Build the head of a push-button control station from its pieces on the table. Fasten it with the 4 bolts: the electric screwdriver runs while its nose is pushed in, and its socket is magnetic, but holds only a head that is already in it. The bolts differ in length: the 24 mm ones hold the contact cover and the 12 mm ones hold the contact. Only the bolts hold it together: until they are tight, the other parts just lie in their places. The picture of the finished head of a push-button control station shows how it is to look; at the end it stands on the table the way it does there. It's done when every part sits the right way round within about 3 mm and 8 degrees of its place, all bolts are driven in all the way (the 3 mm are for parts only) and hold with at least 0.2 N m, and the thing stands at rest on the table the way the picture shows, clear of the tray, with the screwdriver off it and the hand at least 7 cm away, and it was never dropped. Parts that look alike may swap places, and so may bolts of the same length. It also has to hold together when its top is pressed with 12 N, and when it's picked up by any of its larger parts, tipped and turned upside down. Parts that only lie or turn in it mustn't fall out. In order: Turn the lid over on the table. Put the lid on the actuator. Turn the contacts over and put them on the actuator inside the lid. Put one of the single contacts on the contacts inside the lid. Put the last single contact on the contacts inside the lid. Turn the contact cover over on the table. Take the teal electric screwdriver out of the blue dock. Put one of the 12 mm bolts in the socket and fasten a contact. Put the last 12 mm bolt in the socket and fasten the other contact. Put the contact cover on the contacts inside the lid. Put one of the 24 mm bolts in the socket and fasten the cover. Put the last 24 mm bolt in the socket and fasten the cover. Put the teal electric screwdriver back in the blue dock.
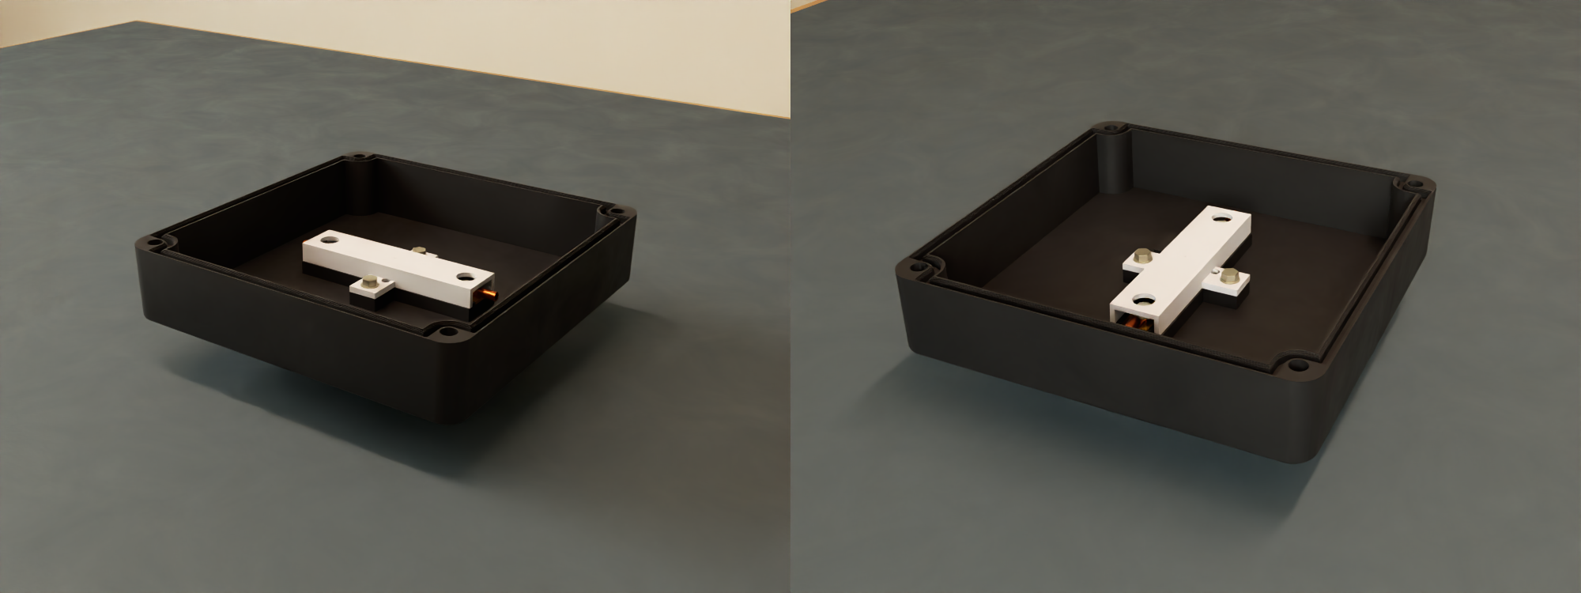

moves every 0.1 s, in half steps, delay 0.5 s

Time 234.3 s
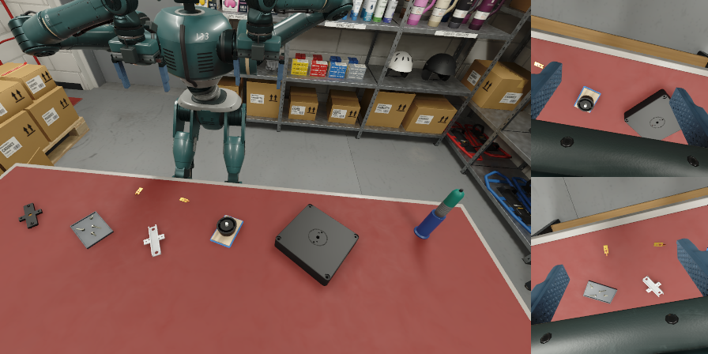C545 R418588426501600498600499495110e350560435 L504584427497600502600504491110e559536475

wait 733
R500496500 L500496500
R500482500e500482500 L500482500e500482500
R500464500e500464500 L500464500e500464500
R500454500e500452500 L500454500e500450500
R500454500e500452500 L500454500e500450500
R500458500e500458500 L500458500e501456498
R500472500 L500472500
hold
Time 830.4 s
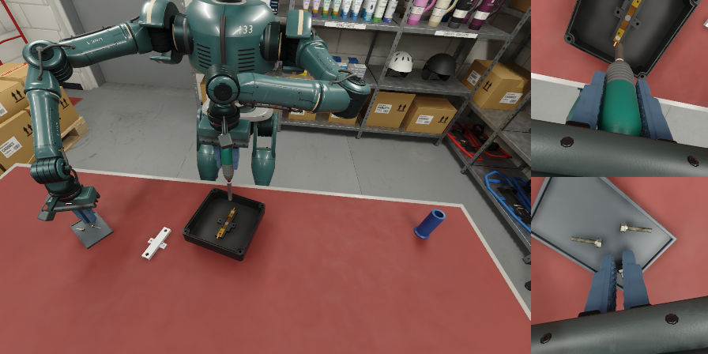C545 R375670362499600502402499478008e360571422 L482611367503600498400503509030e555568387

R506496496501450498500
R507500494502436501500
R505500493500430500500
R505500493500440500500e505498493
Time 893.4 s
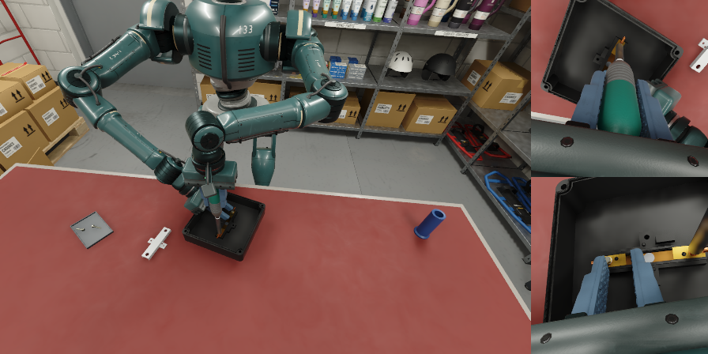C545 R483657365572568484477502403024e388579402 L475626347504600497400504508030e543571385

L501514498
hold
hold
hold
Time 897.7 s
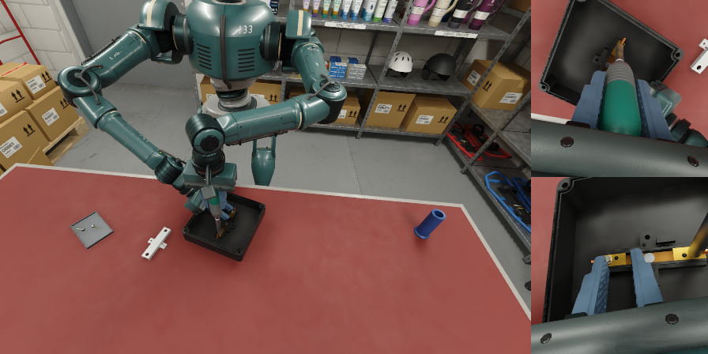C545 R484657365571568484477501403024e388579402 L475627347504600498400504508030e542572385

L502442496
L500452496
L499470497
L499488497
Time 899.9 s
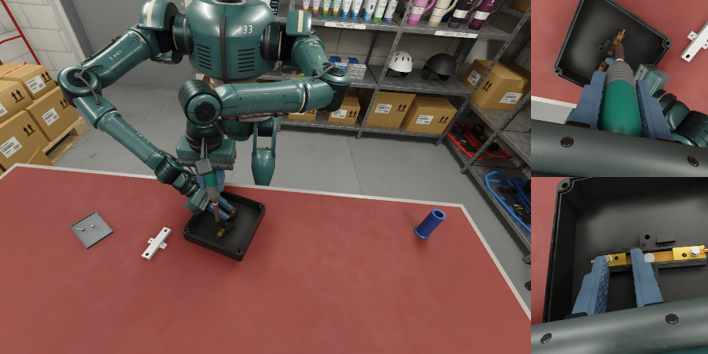C545 R484657365571568484477501403024e388579402 L475611347504600498400504508030e542564385

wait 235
R499520502 L503500499
R498510504 L513498501
R498498504 L530494506
R497482503 L556490518
R490466502 L577488529
R477450503 L591486535
R463444506499496502500 L598486536
R451442503493490510500 L600486537
R444446493485478520504 L601488538
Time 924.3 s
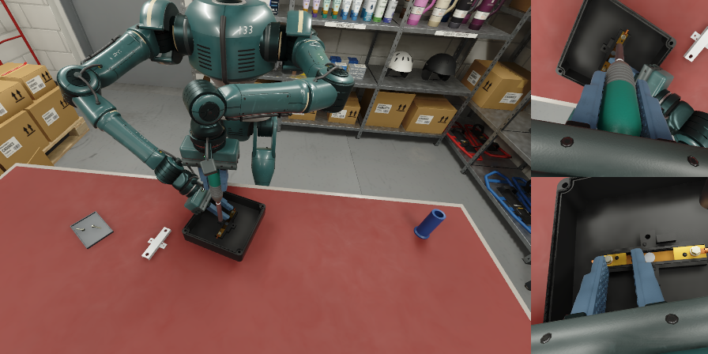C545 R483657366571569485477503403025e388576401 L479610348504600498400504508030e549564385

R438454482475464533500 L603488538
R433470473469452541508 L604488536
R427486466467444545500 L602486536
R426500466471438546505 L598484536500500500500
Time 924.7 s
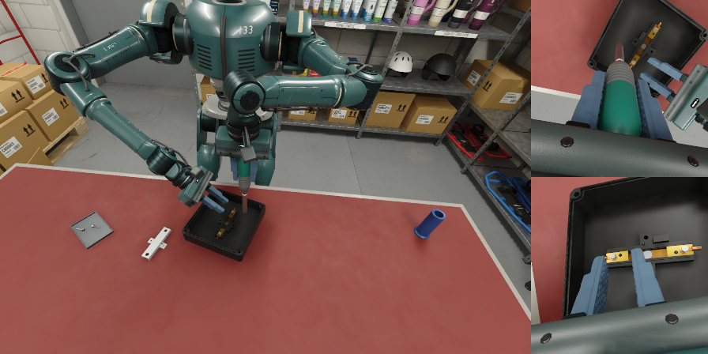C545 R478646366570570486478502402025e382566403 L498607355503600498400504508030e569564392

R427510466476436544500 L589486532
R427518466479434543500 L578488527
R427526468484434543500 L554494521
R425536467488434543500 L533496514
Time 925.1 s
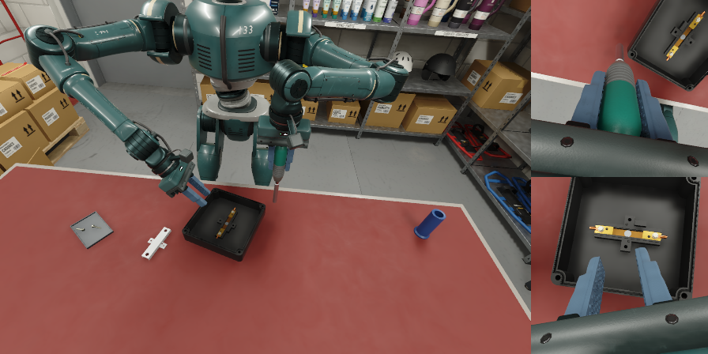C545 R464638362555583489508481402034e380555405 L520605363504600498400504508030e587563404

R427550468491434540500 L515498506
R432560471496436535500
R447558477499448528500
R463550484500466520500
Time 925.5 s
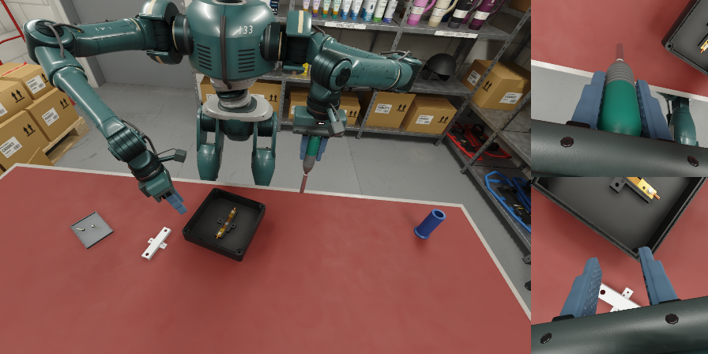C545 R448641355531595493558476422039e384554403 L537602370503600498400503508030e598563417

R482540492500484511500e513536495
R493530495 Le500498500
R501516498e500516500
R501502498 Le501488503
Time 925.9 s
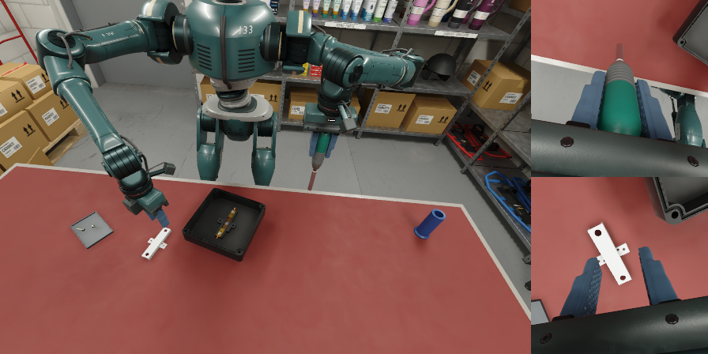C545 R433651348507600497590493458039e390561399 L540602371504600498400504508030e599563418

hold
hold
hold
hold
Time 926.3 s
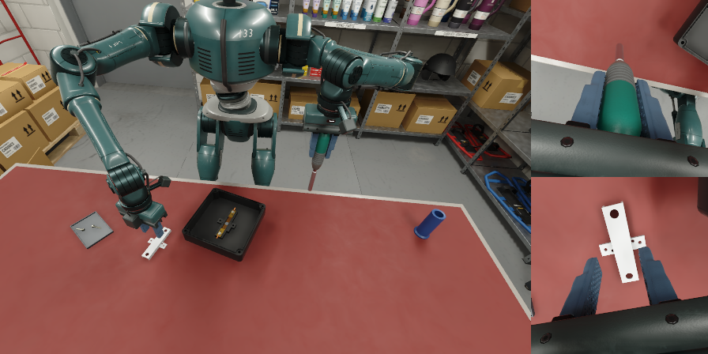C545 R429659347500600498595499468039e392566398 L540602371504600498400504508030e599564418

hold
hold
hold
hold
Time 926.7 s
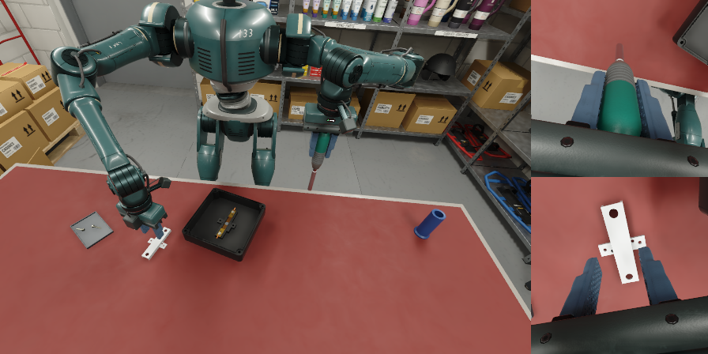C545 R429659346500600497595499468039e392566398 L540602371503600498400504508030e599563418

hold
R500502500500498500497
R500512500500498500507
R503524499500500500505
R503534499
R500536500
R499530502
R499524502
R502518501
R503514499
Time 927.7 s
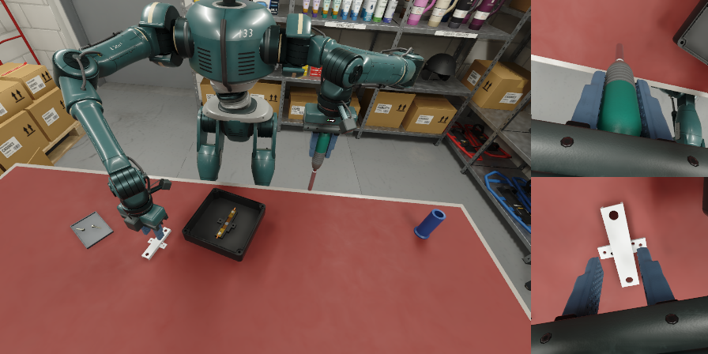C545 R429662346500600498595499468033e394569398 L540602371504600498400504508030e599563418

R501508498
R500504500
hold
R499500502500500500467
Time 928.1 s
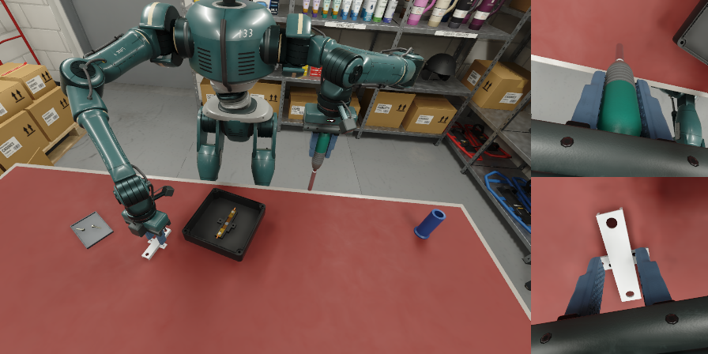C545 R429668346500600497595499468033e395573398 L540602371504600498400504508030e599563418

hold
hold
hold
hold
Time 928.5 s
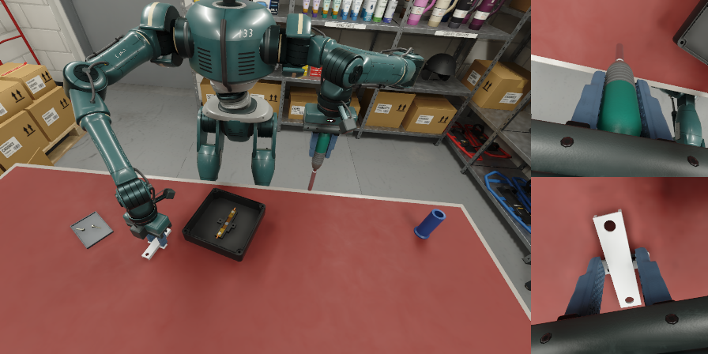C545 R429670346500600497595499468033e395574397 L540602371504600498400504508030e599563418

hold
hold
hold
hold
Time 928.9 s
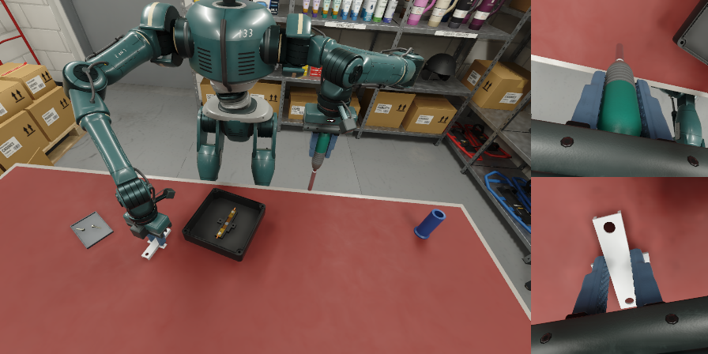C545 R429670346500600497595499468022e395574398 L540602371504600498400504508030e599563418

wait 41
R500492500 L507498499
R502480501 L516498498
R502466501 L533498499
R504454502 L549496497
R511444505 L561496496
R523440512 L564500493
R540434518 L553500494501500498500
R556428522e514446497 L537498496
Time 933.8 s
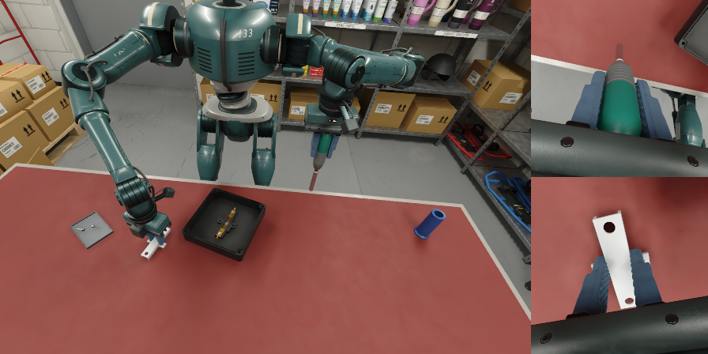C545 R429667346500600497595499468022e394571398 L542602371503600498400504508030e600563420

R569430526 L518498499
R579438530502502501500
R588452534
R594464534 L498498499
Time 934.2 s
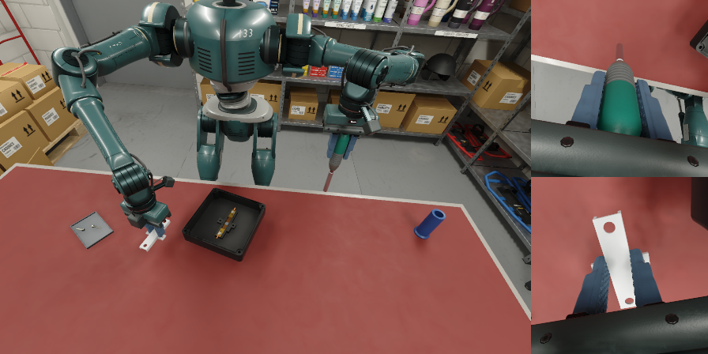C545 R433656348500600497595499468022e393563398 L555602370503600498400504508030e604564427

R594482534
R588502534
R567524527501502498500e550508491
R544536519
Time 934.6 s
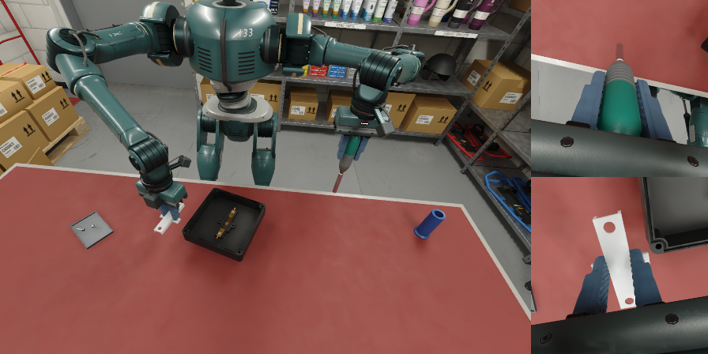C545 R448642354500600498595499467022e399554397 L558602370504600498400504508030e604564428

R522538510
R507532505
R500520500
L500498500
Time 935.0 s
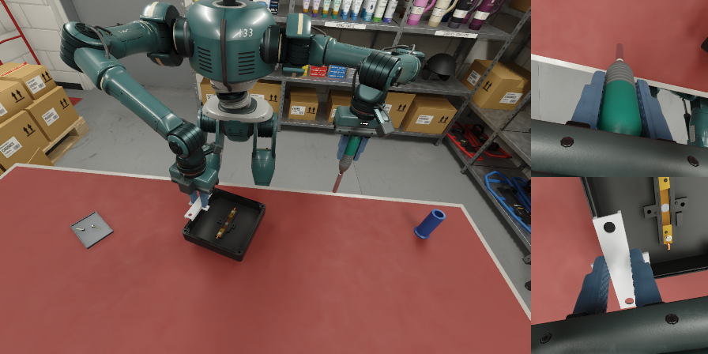C545 R465639360499600498595500467022e408553395 L558602370504600498400504508030e604564428

R500502500
hold
hold
hold
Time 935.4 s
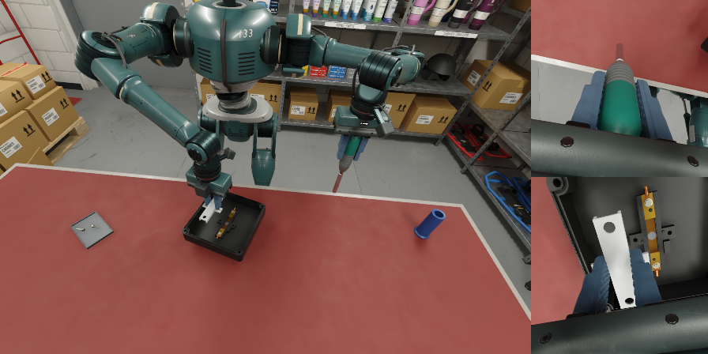C545 R471647363500600498594499466022e414557394 L558602369504600498400504508030e604564428

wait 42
R505504498
R513510495
R528520490498500499500
R539530484
R539532484497500501500
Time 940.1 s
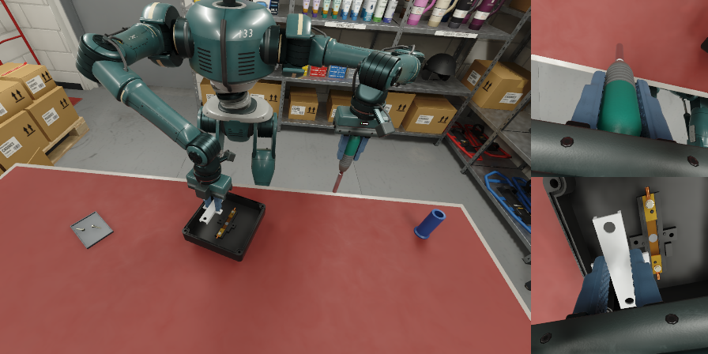C545 R471647363500600498594499466022e414557394 L558602369504600498400504508030e604564428

R532526488
R519520491498500499500
R507518494
R501518498
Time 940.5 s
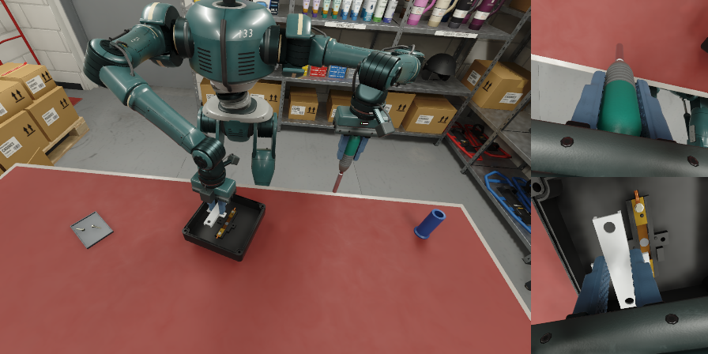C545 R476651361501600498594499466022e419561393 L558602369504600498400504508030e604564428

R500516500
R500512500
R500506500
R500504500
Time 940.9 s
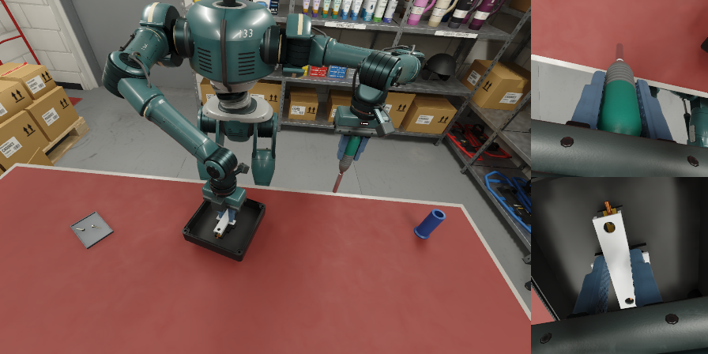C545 R481656359501600497594498466022e425566393 L558602369504600498400504508030e604564428

hold
hold
R501502503
hold
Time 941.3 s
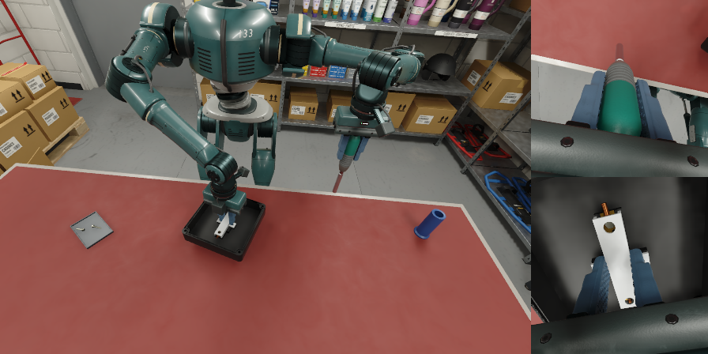C545 R481659359501600497594498466022e425568393 L558602369504600498400504508030e604564428

R497502501
R498500499
R501500498
hold
R500500500
hold
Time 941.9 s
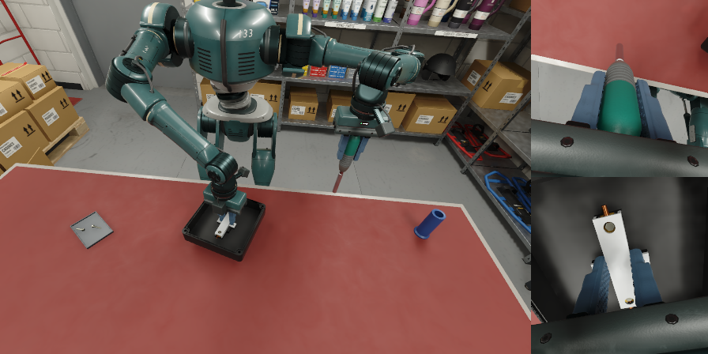C545 R481659359501600497594498466022e425568393 L558602369504600498400504508030e604564428

R500502500
hold
hold
hold
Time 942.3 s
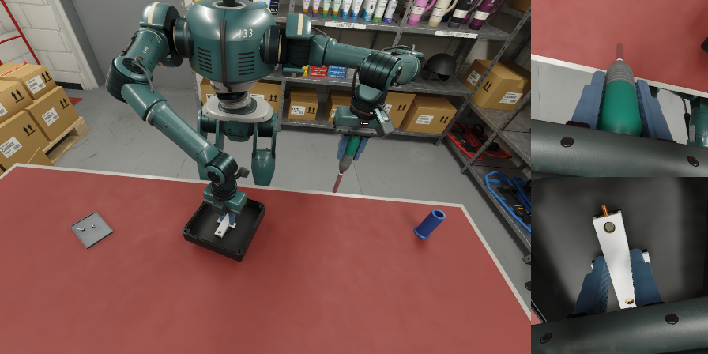C545 R481659359501600497594498466022e426568393 L558602369504600498400504508030e604564428

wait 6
R500502500500496500500
R500502500500494500500
R500502500500492500500
R500502500500492500500
R500502500500498500500
hold
hold
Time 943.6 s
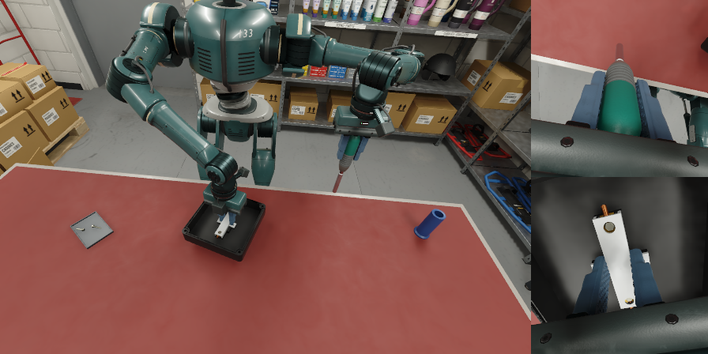C545 R481659359501600497595498468022e426568393 L558602369504600498400504508030e604564428

hold
hold
hold
hold
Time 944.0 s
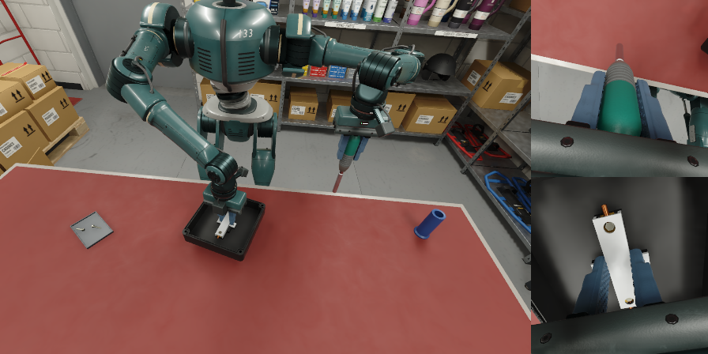C545 R481659359500600497595499470022e425568393 L558602369504600498400504508030e604564428

R500502500500500500515
R500502500500500500510
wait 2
R500498500
R500488500
R500474500
R500458500
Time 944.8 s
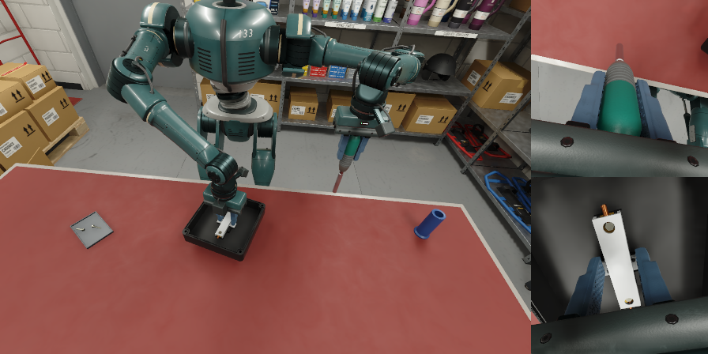C545 R481659359500600497595499470033e426568393 L558602369504600498400504508030e604564428

R500448500
R500452500
R501464503
R502482501
R502494501
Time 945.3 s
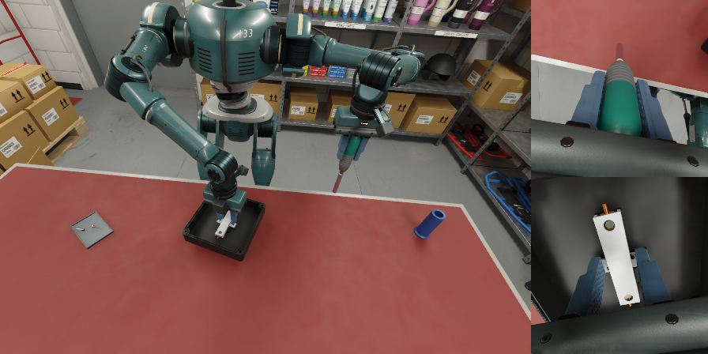C545 R481656359500600497595499470032e424565393 L558602369504600498400504508030e604564428

hold
hold
hold
hold
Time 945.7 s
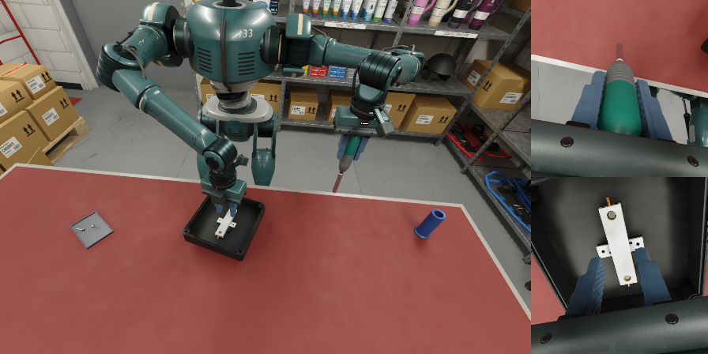C545 R481647359500600497595499470032e423560393 L558602369504600498400504508030e604564428

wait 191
R496498500500502500500
R485496500500506500500
R466490498498514499500e473480501
R440484498498522499500
R419480500500530500500
R404482500502536501500
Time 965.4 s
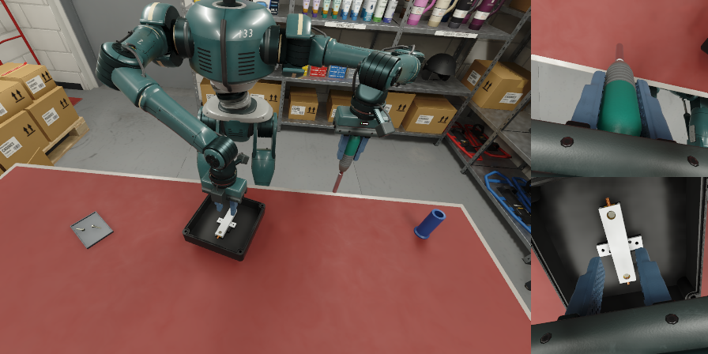C545 R481647359500600497595499470032e423560393 L558602369504600498400504508030e604564428

R400484500502538501493
R398488499500540500500e423474521
R396492498500540500487
R392500499500540500500
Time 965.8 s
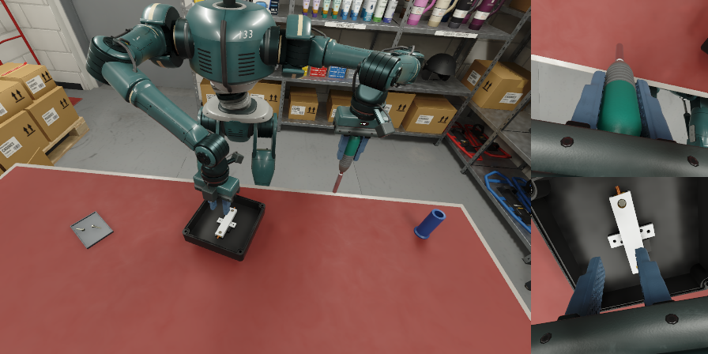C545 R472644359500600496591498459032e413555394 L558602369504600498400504508030e604564428

R391506501502540501496e418510532
R390510502502540501500
R393512501500540500500e422526538
R392512499500540500500
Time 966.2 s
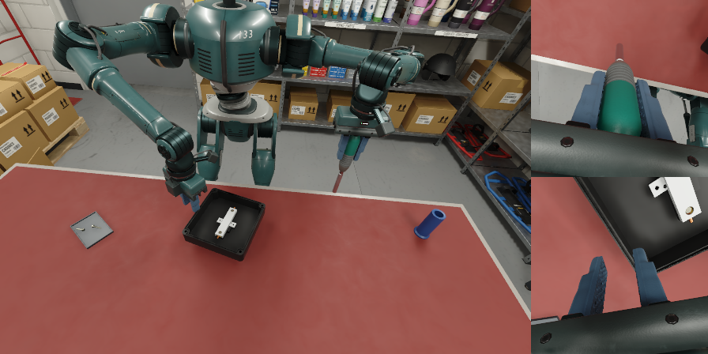C545 R451641359499600496576498435021e396550398 L558602369504600498400504508030e604564428

R392514499502540501500
R392516497500540500500e443526541
R394520498499540502500
R397528501499538502500
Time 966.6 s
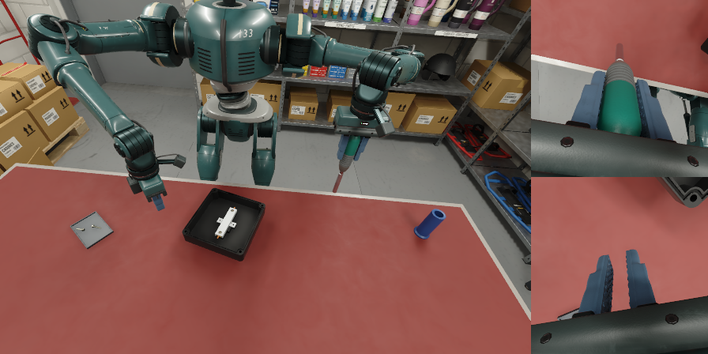C545 R429643359499600497554498416015e380553406 L558602369504600498400504508030e604564428

R401534503500538500500
R402540501500538500500
R407542499500534500500
R419540500500528500500
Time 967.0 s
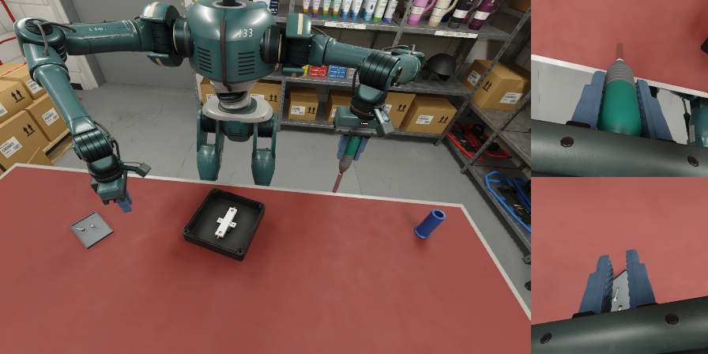C545 R407646359498600498528498404015e367558414 L558602369504600498400504508030e604563428

R440534498500522500500
R468530497499512502500
R492524499
R500514500
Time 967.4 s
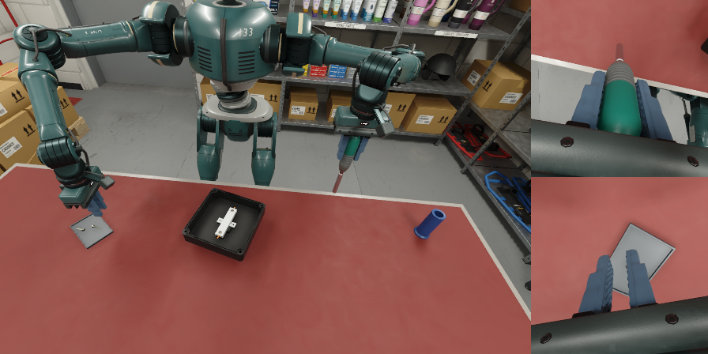C545 R386653359497600499500499400015e362563420 L558602369504600498400504508030e604563428

R500504500500500500500
hold
hold
hold
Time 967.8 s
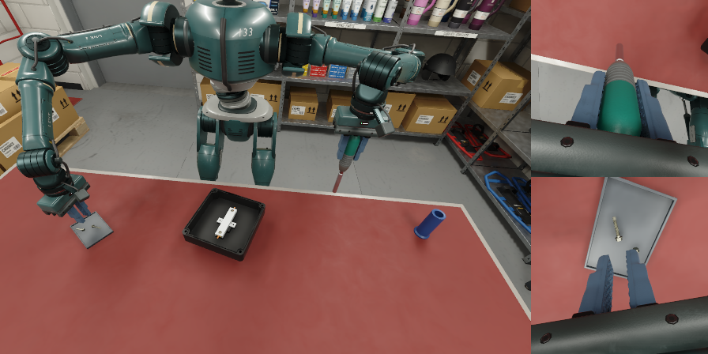C545 R376660358497600499487499401015e361567420 L558602369504600498400504508030e604563428

hold
hold
hold
hold
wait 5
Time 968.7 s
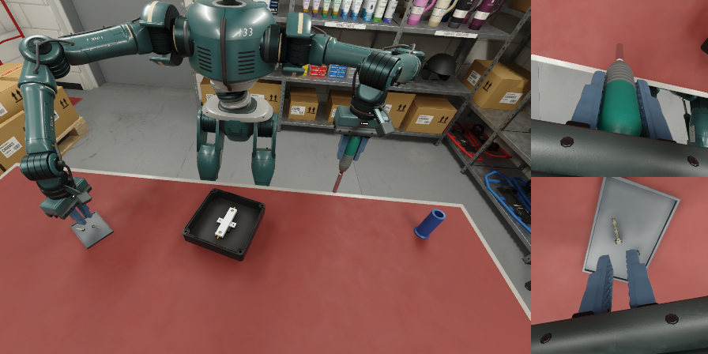C545 R376661358497600499487499401015e362567420 L558602369504600498400504508030e604563428

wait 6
R500500500500500500503
R505504498
R511510496500500500494
R519520495
R528528497
R525530498
R512524498499500497500
R503518499
R500516500
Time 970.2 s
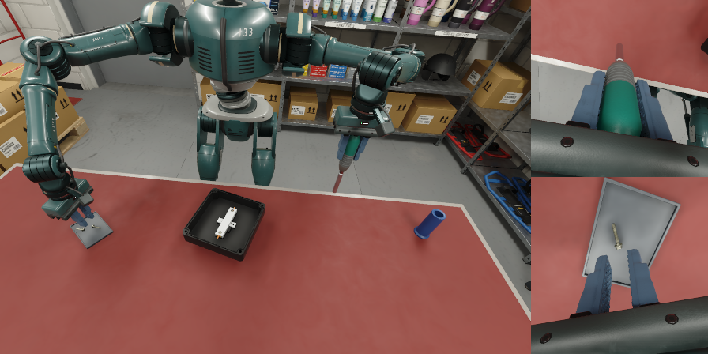C545 R378664358497600499487499401018e363569418 L558602369504600498400504508030e604563428

R503512499
R501504498
hold
R500500500500500500489
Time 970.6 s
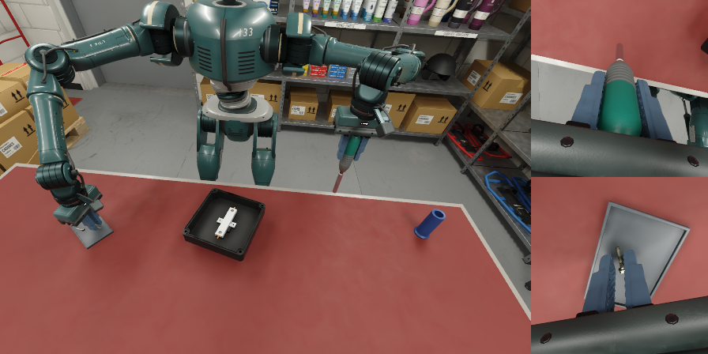C545 R381669358498600499487499401011e365572417 L558602369504600498400504508030e604563428

hold
hold
hold
hold
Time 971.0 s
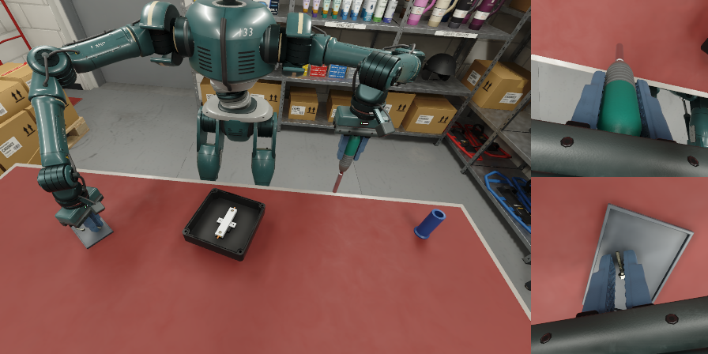C545 R382670357498600499487499401011e365573416 L558602369504600498400504508030e604563428

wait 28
R500494500 L494498499
R500484500 L481498498500498500500
R500470500500502500500 L460496498500496500500
R502458501501506498500 L436496496500494500500
R512458503506518492500 L419494495500492500500
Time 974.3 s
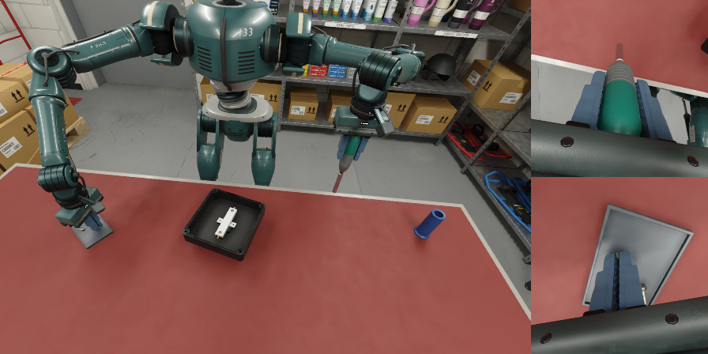C545 R382670357498600499487499401003e365573416 L558602369504600498400504508030e604563428

R527472503510536482500 L410494496500490500500
R540484502515552476500 L408494497499490502500
R549488502517562470500 L407494499499490502500
R554486502520566469500e505508493 L409494498499488502500e450488445
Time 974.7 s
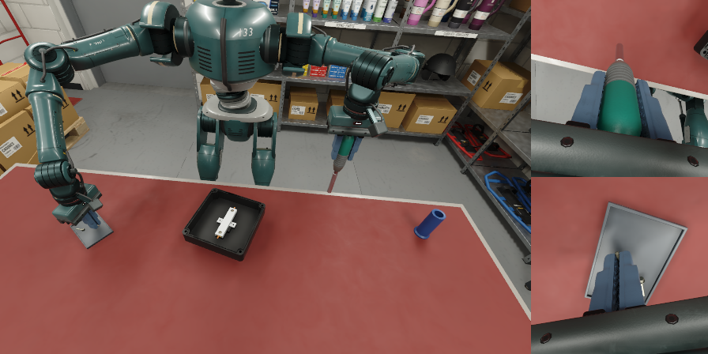C545 R382664357498600499486499401003e364569418 L550601369504600498400504505030e602563423

R554486502524566469500 L409496498500488500500
R556484501531564470500 L409498498500490500500
R554486502534562471500 L408498495500490500500
R554486502538562473500 L407498494499490502500
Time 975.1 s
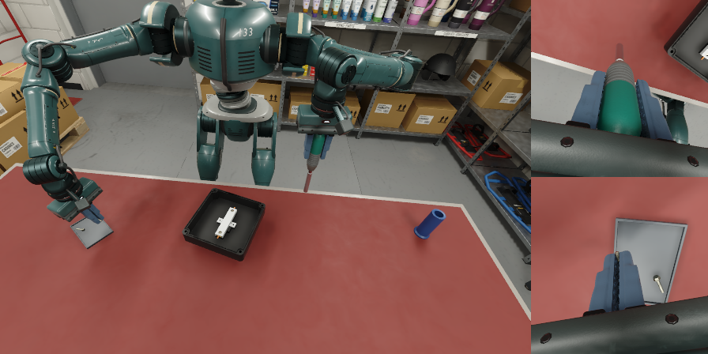C545 R390659358515599506454513412003e364570418 L532601368504600498400504498030e593563411

R553484499540560474500 L404496495499490502500
R553484499542556473500 L408496497500490500500
R553484499546556474500 L408496497500490500500
R550484500552552477500 L408496497500490500500
